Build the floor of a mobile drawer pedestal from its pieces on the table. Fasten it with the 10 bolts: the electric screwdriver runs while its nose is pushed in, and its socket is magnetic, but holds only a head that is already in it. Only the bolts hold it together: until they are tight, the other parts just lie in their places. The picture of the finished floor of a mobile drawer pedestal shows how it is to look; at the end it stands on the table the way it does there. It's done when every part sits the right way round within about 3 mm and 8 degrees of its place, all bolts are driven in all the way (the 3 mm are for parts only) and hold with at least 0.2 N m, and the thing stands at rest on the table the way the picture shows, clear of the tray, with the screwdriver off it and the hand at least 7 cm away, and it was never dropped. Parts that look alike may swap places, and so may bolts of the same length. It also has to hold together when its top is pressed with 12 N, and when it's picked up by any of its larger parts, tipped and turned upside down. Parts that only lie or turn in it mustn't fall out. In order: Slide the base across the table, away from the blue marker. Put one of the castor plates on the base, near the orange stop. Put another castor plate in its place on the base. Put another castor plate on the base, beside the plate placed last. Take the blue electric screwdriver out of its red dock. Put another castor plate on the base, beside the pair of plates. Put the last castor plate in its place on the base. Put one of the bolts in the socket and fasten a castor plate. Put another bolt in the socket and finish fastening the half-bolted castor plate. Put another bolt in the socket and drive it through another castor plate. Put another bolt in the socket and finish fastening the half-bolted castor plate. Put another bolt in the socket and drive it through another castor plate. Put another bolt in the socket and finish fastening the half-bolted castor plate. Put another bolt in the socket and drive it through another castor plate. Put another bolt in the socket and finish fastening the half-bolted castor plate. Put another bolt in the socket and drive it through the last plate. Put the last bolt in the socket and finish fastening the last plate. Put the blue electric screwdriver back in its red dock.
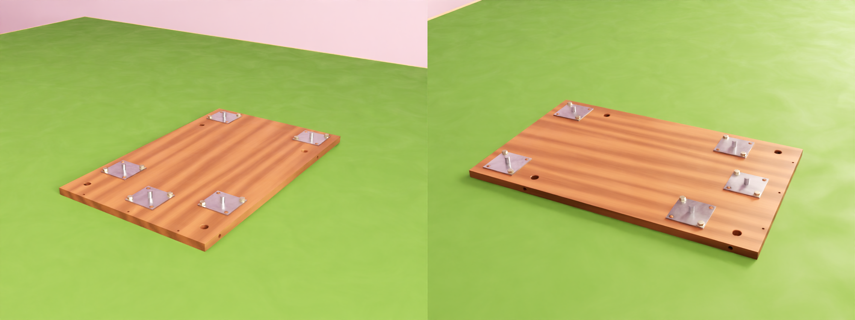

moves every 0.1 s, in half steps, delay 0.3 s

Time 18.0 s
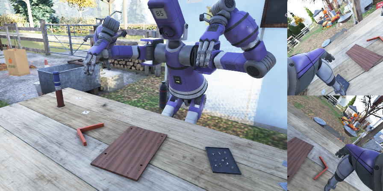C521 R451554475500600500443500418096t515488623i521606624m504606625r487607622e439545555 L561537443500600500557500582096t515512623i521394624m504394625r487393622e625545460

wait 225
R500490500e500482506 L500490500e501490502
R501472502e499458511 L501472502e500474503
R501454502e502440514 L501456502e501460504
R498452501e503440513 L501454502e501456504
R499458498e503446510 L500458500e501458504
R499476498 L499474498
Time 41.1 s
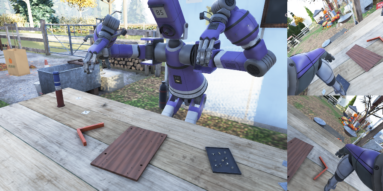C521 R451551475500600500443500418096t515488623i521606624m504606625r487607622e439541556 L561535443500600500557500582096t515512623i521394624m504394625r487393622e625542461

R499492498e501482504 L497490497
hold
hold
hold
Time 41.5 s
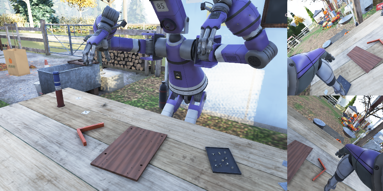C521 R451543475500600500443500418096t515488623i521606624m504606625r487607622e440530557 L561526443500600500557500582096t515512623i521394624m504394625r487393622e625534461

hold
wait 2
E512501
E539504
E573508
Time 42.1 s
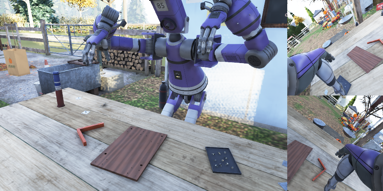C521 R451543475500600500443500418096t515488623i521606624m504606625r487607622e440529558 L561526443500600500557500582096t515512623i521394624m504394625r487393622e625534461

E601511
E614513
E604511
E574508
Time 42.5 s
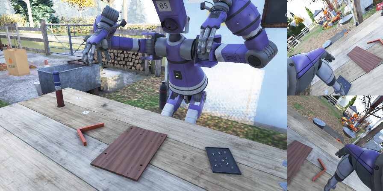C521 R451543475500600500443500418096t515488623i521606624m504606625r487607622e440529558 L561526443500600500557500582096t515512623i521394624m504394625r487393622e625534461

hold
hold
hold
hold
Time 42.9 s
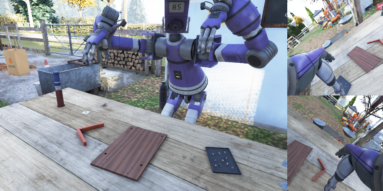C521 R451543475500600500443500418096t515488623i521606624m504606625r487607622e440529558 L561526443500600500557500582096t515512623i521394624m504394625r487393622e625534461

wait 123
R500496500 L500498500
R502490500 L500490502e500490502
R502484500e500482504 L500484502
L500488500
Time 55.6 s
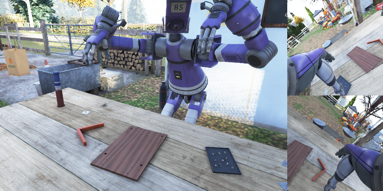C521 R451543475500600500443500418096t515488623i521606624m504606625r487607622e440529558 L561526443500600500557500582096t515512623i521394624m504394625r487393622e625534461

hold
hold
R498500500
hold
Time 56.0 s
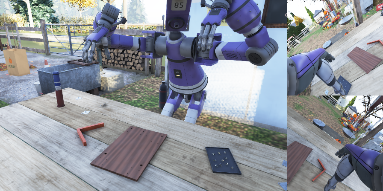C521 R451540475500600499443499418096t515488623i521606624m504606625r487607622e440527558 L561524443500600500557500582096t515512623i521394624m504394625r487393622e625531462

hold
hold
hold
hold
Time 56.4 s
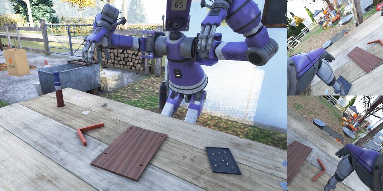C521 R451541475500600500443500418096t515488623i521606624m504606625r487607622e440527558 L561524443500600500557500582096t515512623i521394624m504394625r487393622e625531462

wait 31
B501498500
B505491500
B510484500
R494502501 B512480500
B510483500
B505491500
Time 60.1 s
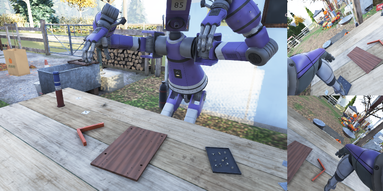C521 R450541475500600500443500418096t515488623i521606624m504606625r487607622e439527558 L560524443500600500557500582096t515512623i521394624m504394625r487393622e624531462

hold
hold
hold
hold
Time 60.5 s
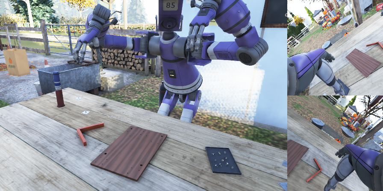C521 R441541476501600500443500418096t515488623i521606624m504606625r487607622e431527559 L551524444501600500557499582096t515512623i521394624m504394625r487393622e616531462

hold
hold
hold
hold
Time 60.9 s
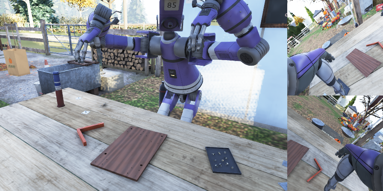C521 R442541476500600500443500418096t515488623i521606624m504606625r487607622e432527559 L552524444500600500557500582096t515512623i521394624m504394625r487393622e616531462

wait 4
Lt504487503i501499500m500510500r500503501
Lt511460503i504498499m501542491r500525501
Lt515428488i506496498m501564462r502561481
Lt513430477i506496498m501554447r503566449
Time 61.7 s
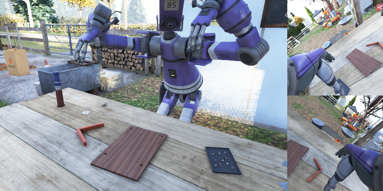C521 R442541476500600500443500418096t515488623i521606624m504606625r487607622e431527559 L552524444500600500557500582096t515512623i521394624m504394625r487393622e616531462

Lt507452474m501525450r501541440
Lt503476481m500505476r500512458
Lt502491490r501500484
Lt501495494m500499495r500499494
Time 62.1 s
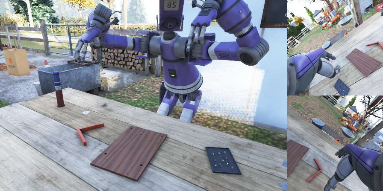C521 R442541476500600500443500418096t515488623i521606624m504606625r487607622e431527559 L552524444500600500557500582000t531440612i527395624m505460583r489461590e616531462

Lt500495493r500499496
Lt500497496r500499497
Lm500500499
hold
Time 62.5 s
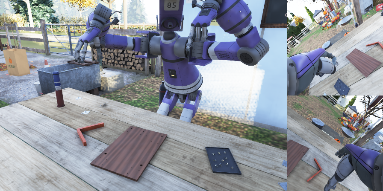C521 R442541476500600500443500418096t515488623i521606624m504606625r487607622e431527559 L552524444500600500557500582000t533425598i528395624m505460566r490463561e616531462

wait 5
L500502500
L498504498
L489512493e508496505
L481526488498498500500e515496507
L470542481e515500507
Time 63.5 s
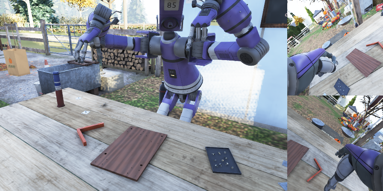C521 R442541476500600500443500418096t515488623i521606624m504606625r487607622e431527559 L552524444500600500557500582000t533423594i528395624m505460564r490462559e616531462

L458558474498498502500
L449562466496496504500
L443570463496496502500
L443570463496496502500e481524490
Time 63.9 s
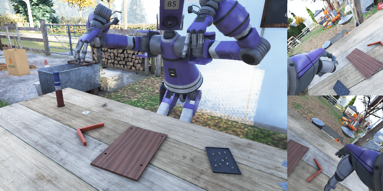C521 R442541476500600500443500418096t515488623i521606624m504606625r487607622e431526559 L548529442501600499557500582000t533423594i528395624m505460564r490462559e618531463

L443572463496496502500
L443574463494496505500
L443574463494496505500
L442574461496496502500
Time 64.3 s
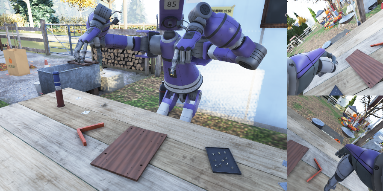C521 R442541476500600500443500418096t515488623i521606624m504606625r487607622e431526559 L536545433499600497554503584000t533422594i528395624m505460564r490462559e615536461

L442570461496496502500
L441572463496496502500
L441574463494496503500
L443572465494496503500
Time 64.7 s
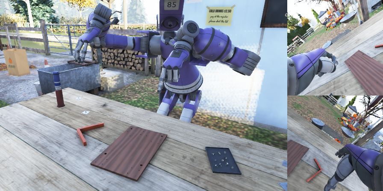C521 R442541476500600500443500418096t515488623i521606624m504606625r487607622e431527559 L525558426497600495552506585000t533422594i528395624m505460564r490462559e608542459

L443572465494496505500
L443574463494496505500
L443576463496496502500
L445574465496496502500
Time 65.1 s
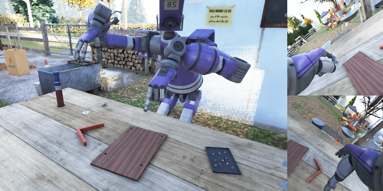C521 R442541476500600500443500418096t515488623i521606624m504606625r487607622e431527559 L512575418496600492549509587000t533422594i528395624m505460564r490462559e598550457

L443574465494496503500
L443570463494494505500
L443570463
L443572463494496503500e433522510
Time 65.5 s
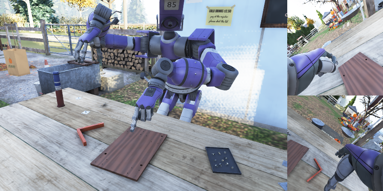C521 R442541476500600500443500418096t515488623i521606624m504606625r487607622e431527559 L501589411495599490547511588000t533422594i528395624m505460564r490462559e587557457

L447572463494496503500
L453568468494496503500
L464562477
L479550486498498502500
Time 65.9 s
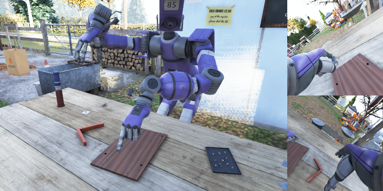C521 R442541476500600500443500418096t515488623i521606624m504606625r487607622e431527559 L488606402494599487544515589000t533422594i528395624m505460564r490462559e574563459

L489536491498498502500
L495524494
L498512498
L500506500
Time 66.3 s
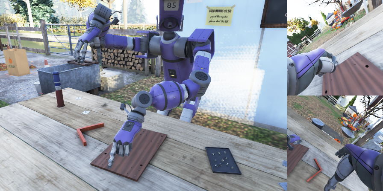C521 R442541476500600500443500418096t515488623i521606624m504606625r487607622e432527559 L482618398493599485542516589000t533422594i528395624m505460564r490462559e562567463

L500502500
hold
hold
hold
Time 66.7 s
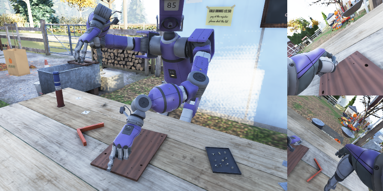C521 R442541476500600500443500418096t515488623i521606624m504606625r487607622e432527559 L481621398493599485542517589000t533422594i528395624m505460564r490462559e560568464

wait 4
L500502500
L500506500
L500514500
L500522500
L500526500
L500524502
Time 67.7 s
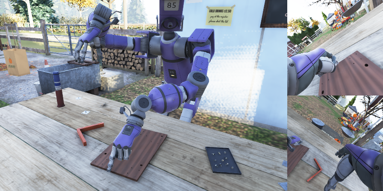C521 R442541476500600500443500418096t515488623i521606624m504606625r487607622e431527559 L481621398493599484542517589000t533422594i528395624m505460564r490462559e560568464

L500518504
L503512506i501496498
L505508508i501496498
Li502497497
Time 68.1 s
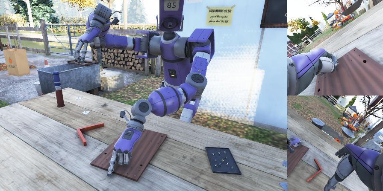C521 R442541476500600500443500418096t515488623i521606624m504606625r487607622e431527559 L481626398493599485542517589000t533422594i528395624m505460564r490462559e559570465

Li502497497
hold
L500502502i501499497
Li500501499
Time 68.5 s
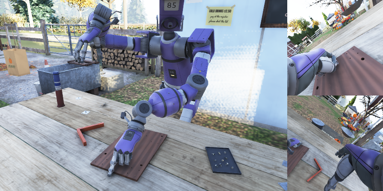C521 R442541476500600500443500418096t515488623i521606624m504606625r487607622e431527559 L482627399492598484542518589000t533422594i528390623m505460564r490462559e560571465

Li500501499
Li499501502
hold
L500502500i500499501
L500506502i500502501
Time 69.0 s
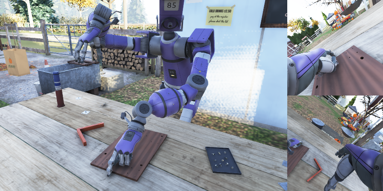C521 R442541476500600500443500418096t515488623i521606624m504606625r487607622e431527559 L482627399493599484542517589000t533422594i530389619m505460564r490462559e560571466

L502506504i500502501
L505506506i499503502
L505506510i499504502
L505506512
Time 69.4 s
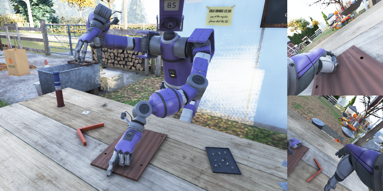C521 R442541476500600500443500418096t515488623i521606624m504606625r487607622e431527559 L482628399493598484542518589000t533422594i529388620m505460564r490462559e560572466

L507506511i500505502
L507508511i500506502
L505508512i500507503
L505506512i500508503
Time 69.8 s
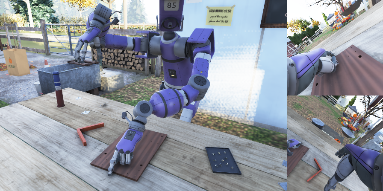C521 R442541476500600500443500418096t515488623i521606624m504606625r487607622e431527559 L482628401492598484542518589000t533422594i529386620m505460564r490462559e562572465

L507506513i500510504
L509508513i499511504
L507510509i499506502
L505510510
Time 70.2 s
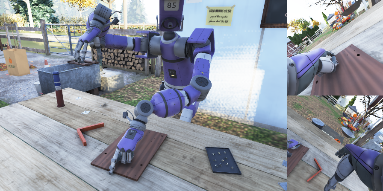C521 R442541476500600500443500418096t515488623i521606624m504606625r487607622e431527559 L483628403492598483542519589000t533422594i529388620m505460564r490462559e564573465

L507510509i500501500
L507510509i500499500
L507506511
L507506511
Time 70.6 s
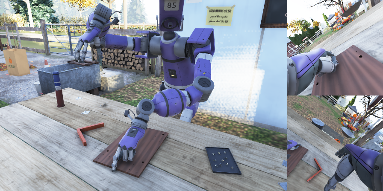C521 R442541476500600500443500418096t515488623i521606624m504606625r487607622e431527559 L484628405491598483542519589000t533422594i529391622m505460564r490462559e567574465

L507506511
L505510510
hold
Li500501500
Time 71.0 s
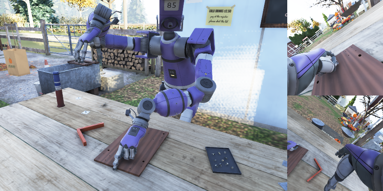C521 R442541476500600500443500418096t515488623i521606624m504606625r487607622e431527559 L485628407492598483542519589000t533422594i529389621m505460564r490462559e570575465

hold
L502508498
Le477576556
Li500502501
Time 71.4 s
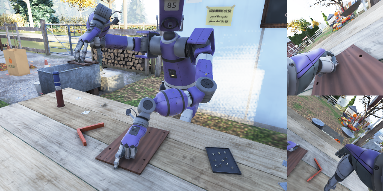C521 R442541476500600500443500418096t515488623i521606624m504606625r487607622e431527559 L486628408492598483542518589000t533422594i529389621m505460564r490462559e570575465

hold
L508508499
Li498504502
L506506501
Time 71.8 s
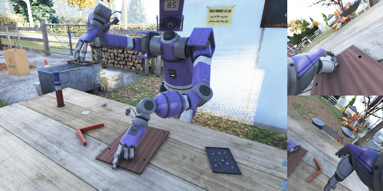C521 R442541476500600500443500418096t515488623i521606624m504606625r487607622e431527559 L485628408492598484542518589000t533422594i530388620m505460564r490462559e568584471

L507506505i497505502
L509508507i497506503
L509508509i496507503
L509506511
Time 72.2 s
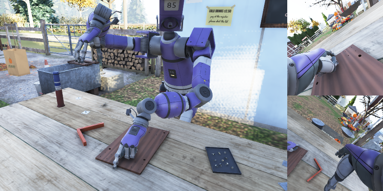C521 R442541476500600500443500418096t515488623i521606624m504606625r487607622e431527559 L486628409492598484542518589000t533422594i531387620m505460564r490462559e568585472

L509508511i498506503
L505508510i500504501
L505508510i501501500
L505508510
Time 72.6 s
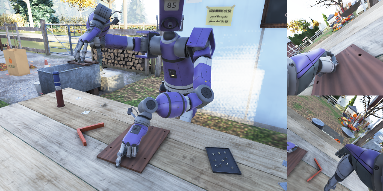C521 R442541476500600500443500418096t515488623i521606624m504606625r487607622e431527559 L487628411491598483542519589000t533422594i527390622m505460564r490462559e570587473

L507508511i501504501
L507506511i501506502
L507508511i501506502
L507510509
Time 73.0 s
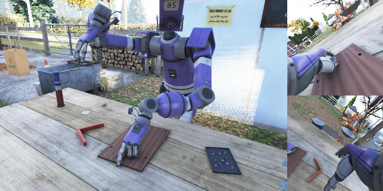C521 R442541476500600500443500418096t515488623i521606624m504606625r487607622e431527559 L488628412492598484542518589000t533422594i528386620m505460564r490462559e571587473

L507510509
L507512509i500504502
L505508510i499504502
L505506512
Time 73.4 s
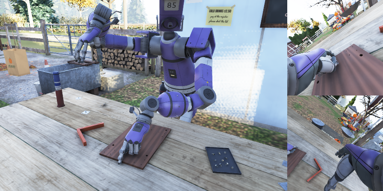C521 R442541476500600500443500418096t515488623i521606624m504606625r487607622e431527559 L489628415492598483542519589000t533422594i529389621m505460564r490462559e573588474

L505506512
L507510509
L507506509
L507506511
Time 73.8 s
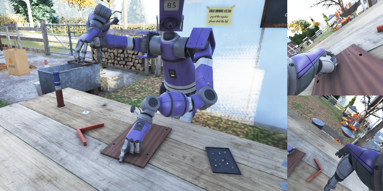C521 R442541476500600500443500418096t515488623i521606624m504606625r487607622e431527559 L490628417491598483542519589000t533422594i529389621m505460564r490462559e575589474

L507508511i499506502
L505510508i499503501
L505510510i500502501
L507510509i500501501
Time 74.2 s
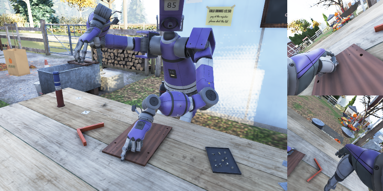C521 R442541476500600500443500418096t515488623i521606624m504606625r487607622e431527559 L491628419492598483542519589000t533422594i529389621m505460564r490462559e577590475

L507508509i500500501
L505506508i500501500
L505506508
L505504508i500501500
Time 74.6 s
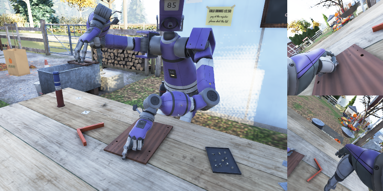C521 R442541476500600500443500418096t515488623i521606624m504606625r487607622e431527559 L492628421491598483542520589000t533422594i529390621m505460564r490462559e578591476

L507504509i500503501
L507506511i500503502
L505506512i500505502
L505506510
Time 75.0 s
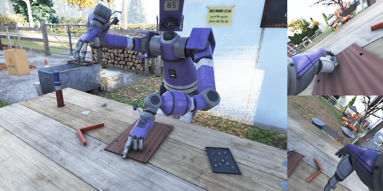C521 R442541476500600500443500418096t515488623i521606624m504606625r487607622e431527559 L493628423492598484542518589000t533422594i529386619m505460564r490462559e579592476

L505506510
L507510509
L505510510i499501501
L505508510
